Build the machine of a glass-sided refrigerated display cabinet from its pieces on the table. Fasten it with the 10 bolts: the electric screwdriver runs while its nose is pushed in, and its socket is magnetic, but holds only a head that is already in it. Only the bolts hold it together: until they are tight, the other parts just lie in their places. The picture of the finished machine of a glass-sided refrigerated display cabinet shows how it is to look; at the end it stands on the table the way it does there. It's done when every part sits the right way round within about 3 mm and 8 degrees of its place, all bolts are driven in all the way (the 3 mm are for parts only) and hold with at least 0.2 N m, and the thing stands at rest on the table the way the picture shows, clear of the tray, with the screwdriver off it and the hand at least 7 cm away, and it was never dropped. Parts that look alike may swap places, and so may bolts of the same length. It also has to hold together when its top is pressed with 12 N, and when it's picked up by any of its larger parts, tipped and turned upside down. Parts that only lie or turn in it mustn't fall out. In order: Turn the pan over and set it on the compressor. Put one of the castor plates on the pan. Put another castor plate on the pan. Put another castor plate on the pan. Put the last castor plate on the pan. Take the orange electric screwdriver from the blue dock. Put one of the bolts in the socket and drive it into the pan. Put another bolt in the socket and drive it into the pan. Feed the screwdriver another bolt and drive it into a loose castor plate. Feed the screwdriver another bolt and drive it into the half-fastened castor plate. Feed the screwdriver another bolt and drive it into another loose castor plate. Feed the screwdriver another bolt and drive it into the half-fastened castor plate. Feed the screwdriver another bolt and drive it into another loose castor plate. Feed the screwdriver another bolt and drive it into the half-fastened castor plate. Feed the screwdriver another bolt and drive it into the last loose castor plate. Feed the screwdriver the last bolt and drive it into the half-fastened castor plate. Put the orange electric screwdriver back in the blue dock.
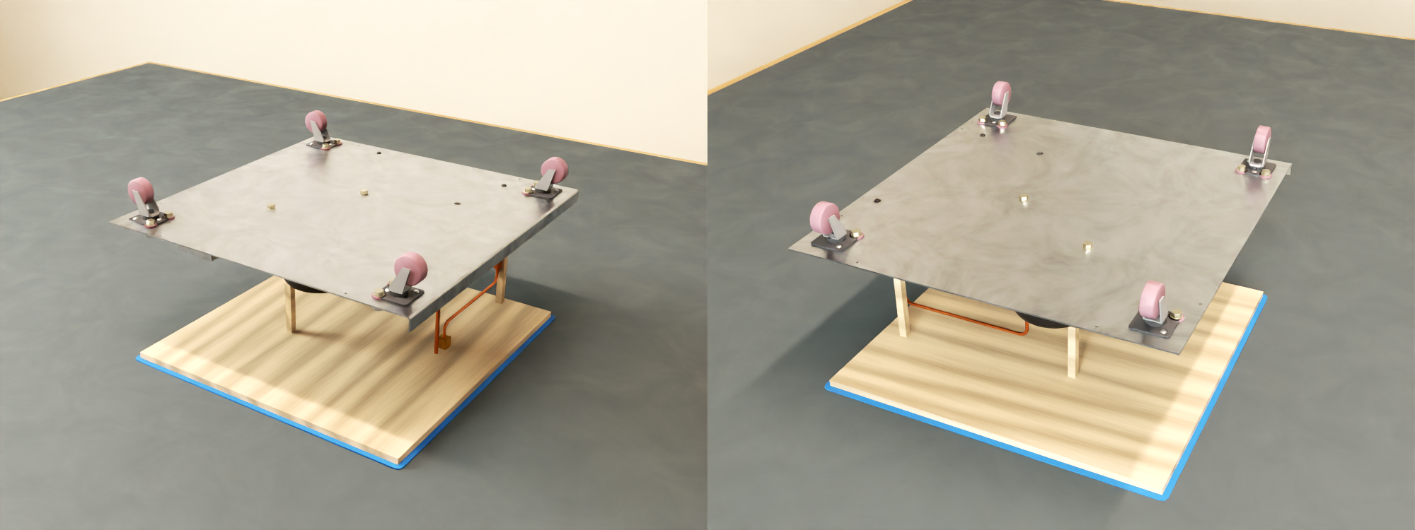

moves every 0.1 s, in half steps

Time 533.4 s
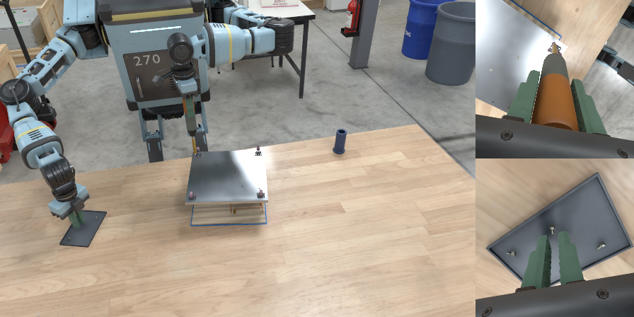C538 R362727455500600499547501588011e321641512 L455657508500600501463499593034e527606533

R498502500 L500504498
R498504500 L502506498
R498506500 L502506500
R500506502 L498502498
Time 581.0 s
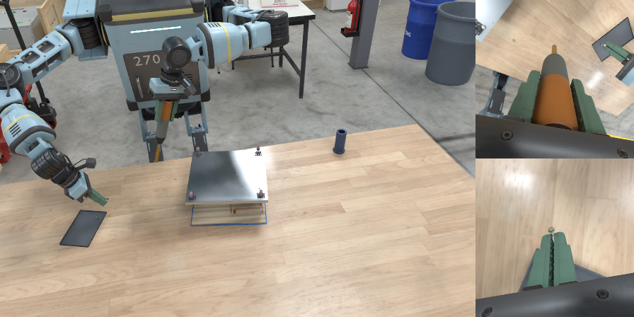C538 R386711466550585514542490410002e316627511 L435655492467594491421468448034e522601531

R564472554529524467500 L432532459492498526500
R552478542522518474500 L444534467493498521500
R533482525513510484500 L460526476494500515500
R518488513507504493500 L475520484497500509500
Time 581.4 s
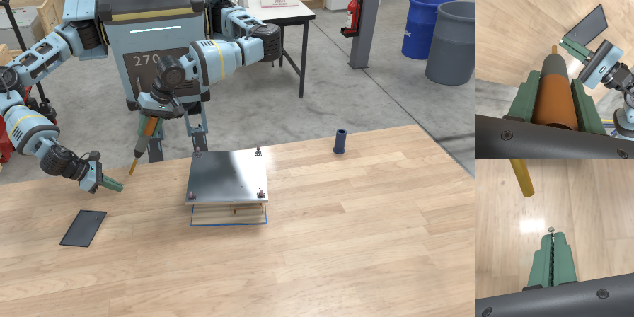C538 R397706475568571519528499404002e313630514 L423662484453587487427454449034e517610528

R509492507 L485512492499500504500
L491506497
L498502500
R500500500 L500500500
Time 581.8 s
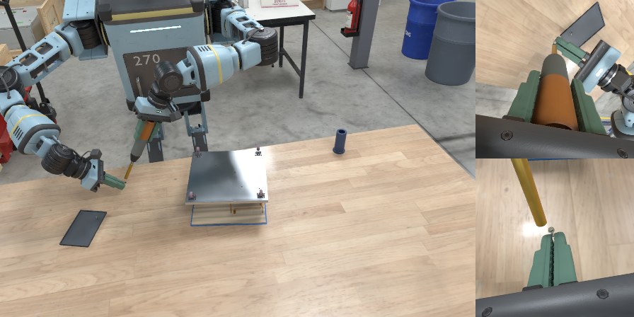C538 R398705476568570519527500404002e313630514 L421664483452587486428452450034e515612527

hold
hold
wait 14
L500500498
L499506494
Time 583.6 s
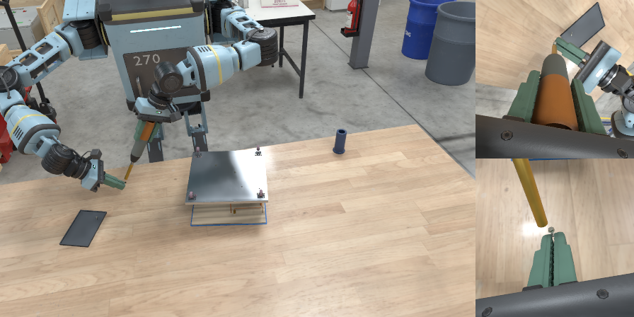C538 R398705476568570519527500404002e313630514 L421664483452587486428452450034e515612527

L499508492
L501506492
R500498500 L501504494
L500502498
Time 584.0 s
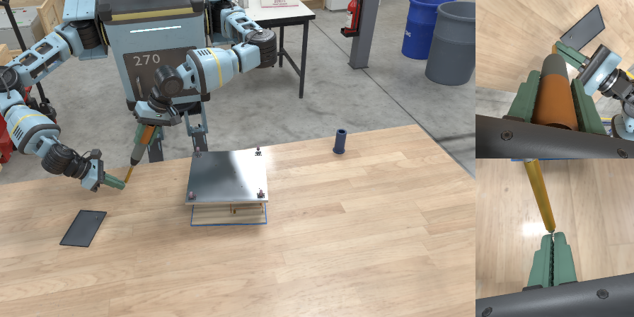C538 R398705476568570519527500404002e313630514 L421666481452587486428452450034e514613527

L498502500
L500502502
R500498500 L502502500
L501500496
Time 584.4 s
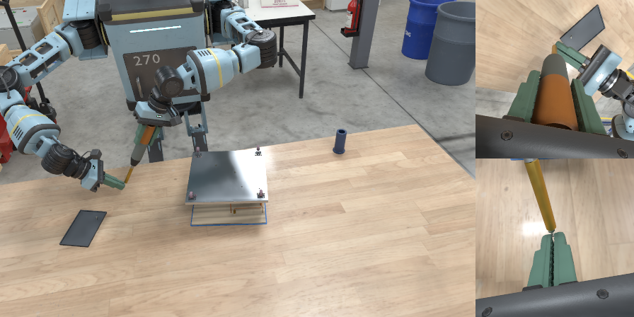C538 R398705476568571519527500404002e313630514 L421667481452586486428452450034e514613527

L499498494
L494496499
L492498503498504500500
L497500507494510499500
